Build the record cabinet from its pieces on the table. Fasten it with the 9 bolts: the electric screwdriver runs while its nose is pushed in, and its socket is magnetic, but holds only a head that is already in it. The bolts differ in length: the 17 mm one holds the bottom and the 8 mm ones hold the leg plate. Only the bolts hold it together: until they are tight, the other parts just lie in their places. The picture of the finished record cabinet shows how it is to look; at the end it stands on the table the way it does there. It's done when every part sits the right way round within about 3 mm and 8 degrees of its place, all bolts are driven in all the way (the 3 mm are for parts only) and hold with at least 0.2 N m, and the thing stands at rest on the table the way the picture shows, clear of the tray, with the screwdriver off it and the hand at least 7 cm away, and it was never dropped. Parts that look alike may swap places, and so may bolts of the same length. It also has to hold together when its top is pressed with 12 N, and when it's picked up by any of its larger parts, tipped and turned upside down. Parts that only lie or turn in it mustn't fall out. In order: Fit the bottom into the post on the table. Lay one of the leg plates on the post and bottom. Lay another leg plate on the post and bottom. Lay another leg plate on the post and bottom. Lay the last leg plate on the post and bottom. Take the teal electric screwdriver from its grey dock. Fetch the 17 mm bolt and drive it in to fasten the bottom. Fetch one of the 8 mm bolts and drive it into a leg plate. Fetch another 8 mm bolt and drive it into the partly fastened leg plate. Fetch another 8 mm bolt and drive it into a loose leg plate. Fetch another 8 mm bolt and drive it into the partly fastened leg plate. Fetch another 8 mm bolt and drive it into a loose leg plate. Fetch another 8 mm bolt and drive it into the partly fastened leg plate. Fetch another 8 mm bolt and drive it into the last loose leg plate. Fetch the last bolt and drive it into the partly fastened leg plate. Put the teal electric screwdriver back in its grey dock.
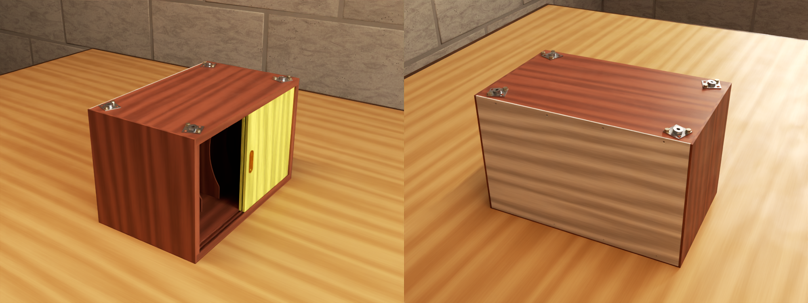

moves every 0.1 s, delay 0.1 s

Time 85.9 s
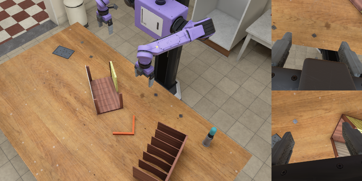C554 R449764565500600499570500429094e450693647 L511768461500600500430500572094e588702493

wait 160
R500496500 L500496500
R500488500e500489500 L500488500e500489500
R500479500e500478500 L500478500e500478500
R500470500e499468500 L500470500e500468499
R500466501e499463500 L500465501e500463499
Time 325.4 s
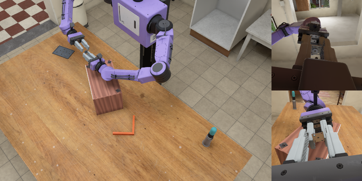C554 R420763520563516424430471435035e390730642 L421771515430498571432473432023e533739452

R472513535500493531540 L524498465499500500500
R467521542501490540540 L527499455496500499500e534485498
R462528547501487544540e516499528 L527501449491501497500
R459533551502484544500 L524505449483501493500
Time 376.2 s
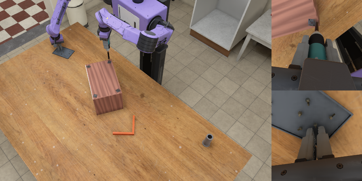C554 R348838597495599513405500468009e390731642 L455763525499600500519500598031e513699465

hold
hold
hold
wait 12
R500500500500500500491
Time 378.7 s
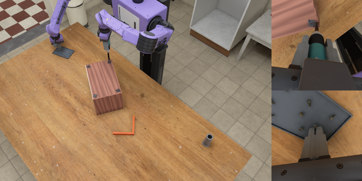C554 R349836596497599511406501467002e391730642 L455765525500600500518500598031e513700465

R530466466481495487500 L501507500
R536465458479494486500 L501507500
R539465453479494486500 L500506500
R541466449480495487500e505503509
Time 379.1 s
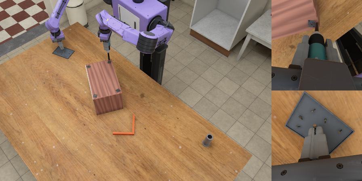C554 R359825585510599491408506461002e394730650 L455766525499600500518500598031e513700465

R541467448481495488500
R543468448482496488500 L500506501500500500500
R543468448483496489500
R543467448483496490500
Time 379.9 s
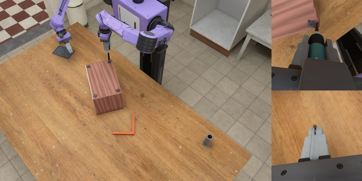C554 R386804552534583456414509450002e394728650 L455766526499600499518501598031e512700465

R543472448483497491500 L500506500
R543472447482497491500
R543472448482498491500e491503480
R543472447480498491500 L500506500
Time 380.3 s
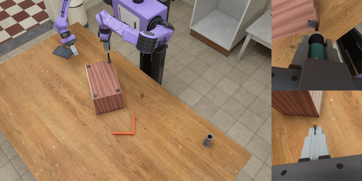C554 R400795536543570443417507445002e392727645 L455767526499600499518501598031e512700465

R543473448480498491500
R542475449479498491500 L500506500
R540478452481498492500
R535482456484499493500 L500507500
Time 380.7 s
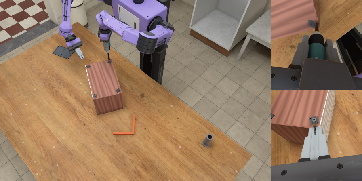C554 R414786519551552431419503442002e389729637 L455767526499600499518501598031e512700465

R528487464489500495500e494515476
R520493474 Le496505497
R512497484e498507487
Le495503496
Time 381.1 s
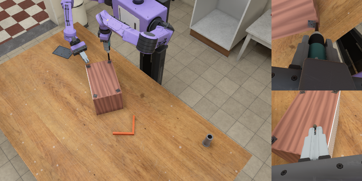C554 R424782508554540426419500441002e386733627 L455767526499600499518501598031e512701465

Le497503497
L500507500
hold
hold
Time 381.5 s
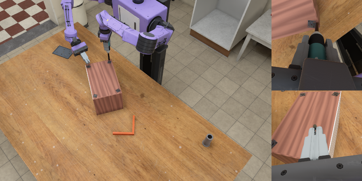C554 R424782507554540426419500441002e386733627 L455767526499600499518501598031e512701465

hold
hold
L500507500
hold
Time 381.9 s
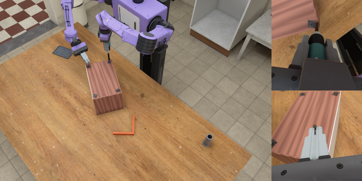C554 R424782507554540426419500441002e386733626 L455767526499600499518501598031e512701465

L500507500
hold
hold
L500507500
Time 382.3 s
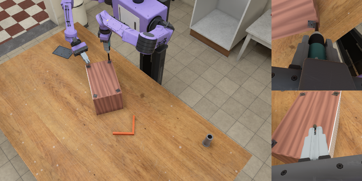C554 R424782507554540426419500441002e386733626 L455767526499600499518501598031e512701465

hold
L500507500
hold
hold
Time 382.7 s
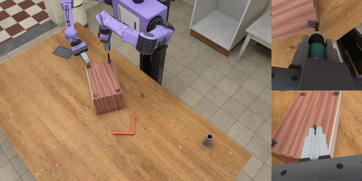C554 R424782507554540426419500441002e386733626 L455767526499600499518501598031e512701465

L500507500
hold
hold
hold
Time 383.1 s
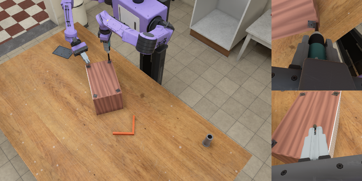C554 R424782507554540426419500441002e386733627 L455768526499600499518501598031e512701465

hold
hold
hold
hold
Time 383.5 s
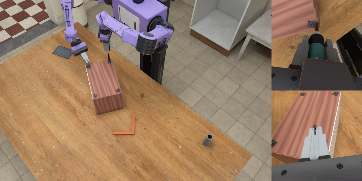C554 R424782507554540426419500441002e386733627 L455768526499600499518501598031e512701465

hold
hold
hold
hold
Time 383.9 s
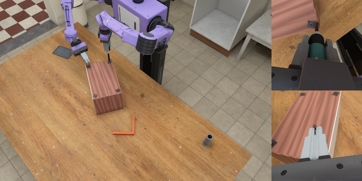C554 R424782507554540426419500441002e386733627 L455768526499600500518501598031e512701465

hold
hold
hold
hold
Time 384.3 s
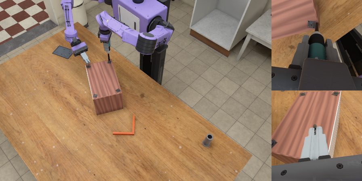C554 R424782507554540426419500441002e386733627 L455768526499600500517501598031e512701465

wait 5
L500505500
L500504500
L500502500
L500498500
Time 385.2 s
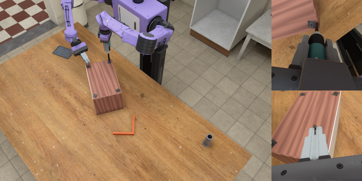C554 R424782507554540426419500441002e386733627 L455768526499600500518501598031e512701465

L500494500
L500489500
L499484500500499500500
L496474497500493500500
